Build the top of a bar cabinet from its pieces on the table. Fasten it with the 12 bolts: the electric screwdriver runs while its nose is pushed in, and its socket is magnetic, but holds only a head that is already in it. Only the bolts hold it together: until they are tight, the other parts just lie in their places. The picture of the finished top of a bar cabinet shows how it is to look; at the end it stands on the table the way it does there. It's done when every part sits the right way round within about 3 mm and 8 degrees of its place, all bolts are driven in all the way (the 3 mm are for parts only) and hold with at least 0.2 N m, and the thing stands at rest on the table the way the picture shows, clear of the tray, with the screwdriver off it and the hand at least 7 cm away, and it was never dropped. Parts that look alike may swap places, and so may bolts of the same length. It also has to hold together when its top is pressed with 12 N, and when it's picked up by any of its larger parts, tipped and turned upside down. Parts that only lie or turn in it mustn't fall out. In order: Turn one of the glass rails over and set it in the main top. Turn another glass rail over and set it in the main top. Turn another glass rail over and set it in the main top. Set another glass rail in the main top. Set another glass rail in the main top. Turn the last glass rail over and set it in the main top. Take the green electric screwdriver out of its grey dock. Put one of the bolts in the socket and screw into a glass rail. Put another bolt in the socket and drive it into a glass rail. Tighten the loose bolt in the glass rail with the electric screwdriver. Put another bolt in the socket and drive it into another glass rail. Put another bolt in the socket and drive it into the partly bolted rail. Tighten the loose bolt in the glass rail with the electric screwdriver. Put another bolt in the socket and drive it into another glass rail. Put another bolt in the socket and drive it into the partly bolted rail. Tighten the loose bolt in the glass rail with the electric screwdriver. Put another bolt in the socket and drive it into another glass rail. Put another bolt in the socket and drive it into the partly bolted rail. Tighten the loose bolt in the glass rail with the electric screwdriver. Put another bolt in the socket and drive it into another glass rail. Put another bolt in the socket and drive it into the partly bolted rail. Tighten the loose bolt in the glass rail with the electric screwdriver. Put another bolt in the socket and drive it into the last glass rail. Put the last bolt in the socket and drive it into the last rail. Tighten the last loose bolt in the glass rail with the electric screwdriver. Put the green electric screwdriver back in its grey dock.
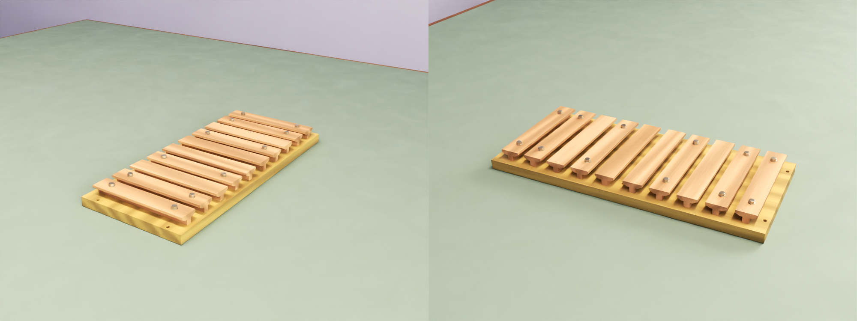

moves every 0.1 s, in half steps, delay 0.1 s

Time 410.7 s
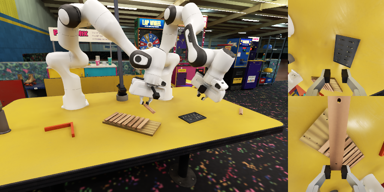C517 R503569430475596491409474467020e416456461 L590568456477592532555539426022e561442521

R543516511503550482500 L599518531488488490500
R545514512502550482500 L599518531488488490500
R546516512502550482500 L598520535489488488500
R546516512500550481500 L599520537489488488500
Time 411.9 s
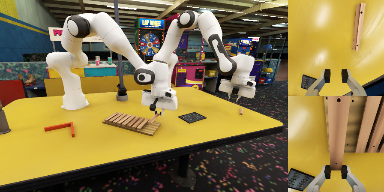C517 R522586436500600500409500542020e427469458 L656578477495600504579507440022e582450521

L589526523493490489500e541534483
L577532522494492492500
L552532514
L531524508
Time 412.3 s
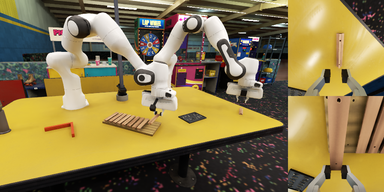C517 R522587436501600500409500542020e427469458 L672584482500600500583500444022e591457518

L511514499
hold
hold
hold
hold
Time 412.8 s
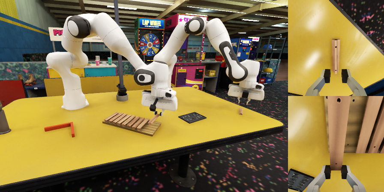C517 R522587436500600500409500542020e427469458 L674586482500600500583500444022e592459518

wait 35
R500502500
R500514500502498501500
R500528500504496501500
R498534499504496501500
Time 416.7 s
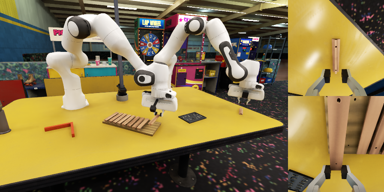C517 R522589436500600501409500541020e428470458 L674586482501600500583500444022e592459517

R500532500504498501500
R500526500
R500520500
hold
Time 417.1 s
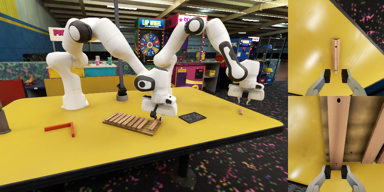C517 R522595436499600503408498540020e430475455 L673586482501600500583500444022e592459517

R498502499500500500514
R498502499500500500509
hold
hold
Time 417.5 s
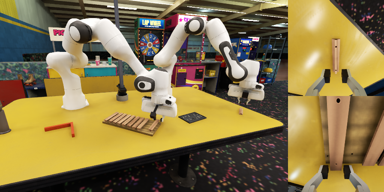C517 R522596436499600503408498540034e430475455 L674586482501600500583500444022e592459517

hold
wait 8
R504502508498500499500
R508502515496502499500
R509502519496504499500
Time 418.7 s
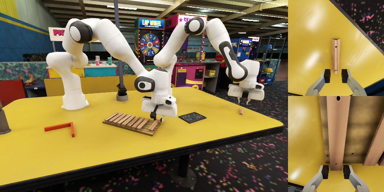C517 R523596437500600502408499540029e431475456 L674586482501600500583500444022e592459517

R506500514496504499500
R503500509
R501498504498500499500
hold
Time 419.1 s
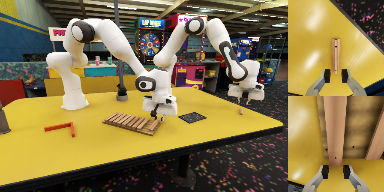C517 R524596439500600500409500542029e432474458 L673586482501600500583500444022e592459517

R500500500500500500471
hold
hold
hold
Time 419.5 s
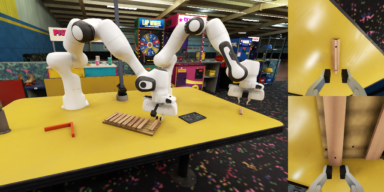C517 R524596439500600500409500542001e432474458 L674586482501600500583500444022e592459517

hold
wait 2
R499500496
R497500491
R494500486
